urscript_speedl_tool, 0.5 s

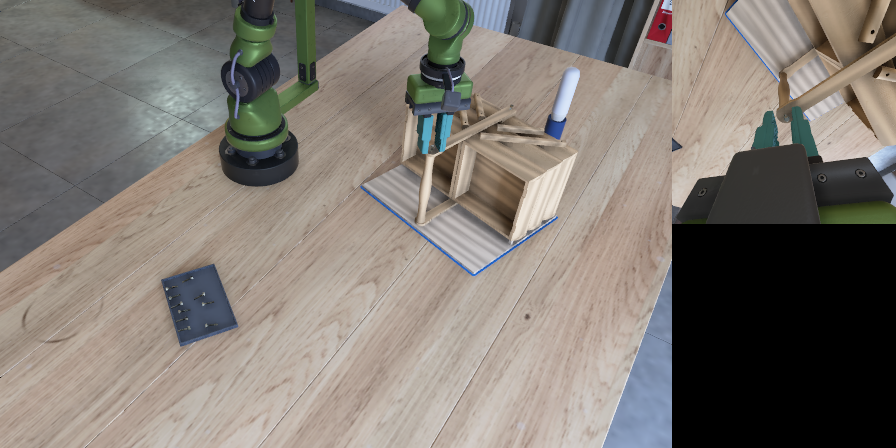R 168 578 807, 0 100 -3, 98 0 21, 20. Camera 1533, 0 69 72, 100 -1 0

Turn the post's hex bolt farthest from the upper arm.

speedl(in_tool([0.000, 0.000, 0.000, 0.00, -0.01, 0.00]), a=5)
rq_move(255)
